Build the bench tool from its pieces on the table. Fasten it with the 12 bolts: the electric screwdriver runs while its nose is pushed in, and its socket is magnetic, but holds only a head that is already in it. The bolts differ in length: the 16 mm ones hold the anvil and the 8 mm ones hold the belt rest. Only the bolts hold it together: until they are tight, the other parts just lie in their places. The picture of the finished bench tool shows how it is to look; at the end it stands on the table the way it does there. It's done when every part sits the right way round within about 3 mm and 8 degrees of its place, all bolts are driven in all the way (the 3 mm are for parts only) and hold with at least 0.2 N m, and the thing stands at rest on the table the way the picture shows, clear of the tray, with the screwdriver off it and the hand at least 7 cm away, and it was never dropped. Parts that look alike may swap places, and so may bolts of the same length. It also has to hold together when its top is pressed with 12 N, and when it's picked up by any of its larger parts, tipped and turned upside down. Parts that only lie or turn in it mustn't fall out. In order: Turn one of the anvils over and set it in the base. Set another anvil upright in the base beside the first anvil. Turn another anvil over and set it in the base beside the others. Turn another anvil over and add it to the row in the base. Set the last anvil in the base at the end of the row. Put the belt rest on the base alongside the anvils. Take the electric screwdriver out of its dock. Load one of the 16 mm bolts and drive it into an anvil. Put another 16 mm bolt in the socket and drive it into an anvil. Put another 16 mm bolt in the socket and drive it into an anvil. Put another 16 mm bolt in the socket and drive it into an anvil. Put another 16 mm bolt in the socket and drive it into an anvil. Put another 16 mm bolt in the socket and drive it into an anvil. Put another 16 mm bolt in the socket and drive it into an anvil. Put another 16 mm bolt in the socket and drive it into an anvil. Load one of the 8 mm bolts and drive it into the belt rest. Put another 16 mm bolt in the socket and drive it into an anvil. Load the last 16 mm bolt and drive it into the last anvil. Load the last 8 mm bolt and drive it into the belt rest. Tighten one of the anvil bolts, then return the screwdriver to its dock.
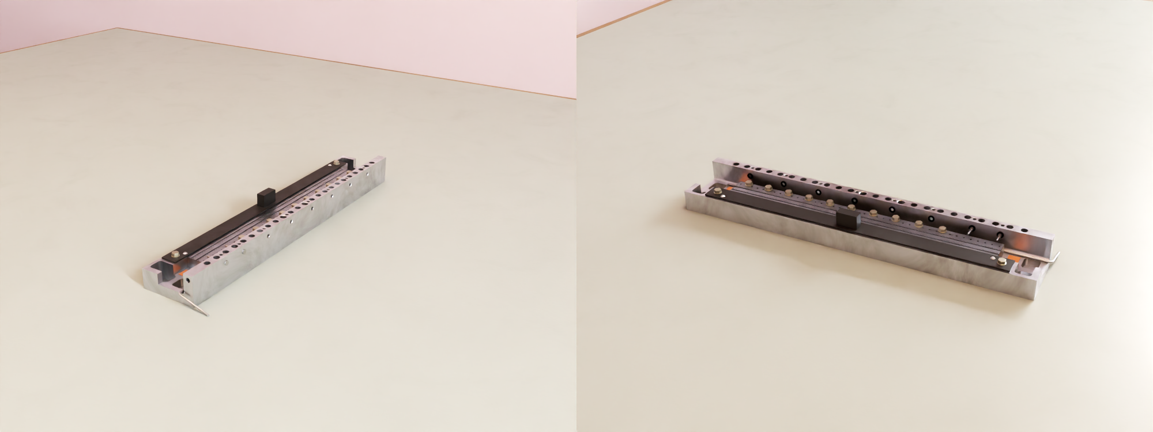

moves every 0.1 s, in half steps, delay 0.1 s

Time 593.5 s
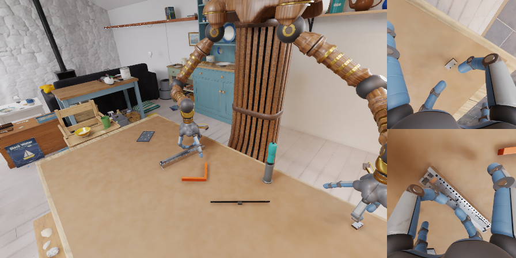C529 R484668497500600500416500445033t500473663i616500677m500525664r384500677e463597599 L648664361499600499590501543048t500534663i645500658m500466663r354500657e694573453

hold
hold
hold
Rt500510494
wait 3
Rt500510493
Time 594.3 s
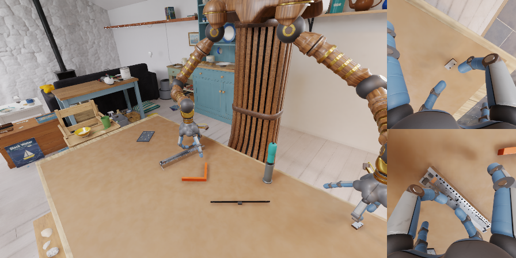C529 R484668497500600500416500445033t500473663i616500677m500525664r384500677e463597599 L648664361499600499590501543048t500534663i645500658m500466663r354500657e695573453

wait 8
R500500502
R500508502
R502518500
R502520500500502500500
R500518502
R499516504
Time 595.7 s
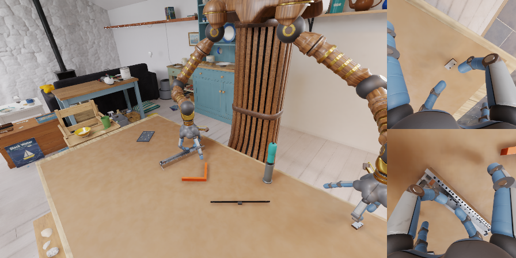C529 R484672497500600501416500446033t500473663i616500677m500525664r384500677e464598599 L648664361499600499590501543048t500534663i645500658m500466663r354500657e695573453

R497514505
R497508503
hold
R498502502
R497502503
